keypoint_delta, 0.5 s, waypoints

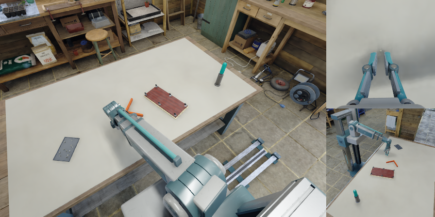R -239 870 488, 9 100 2, 38 -2 -92, 15. Base. Camera 902, 0 79 61, 100 0 0

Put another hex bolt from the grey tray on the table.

R453491522495489544532493560
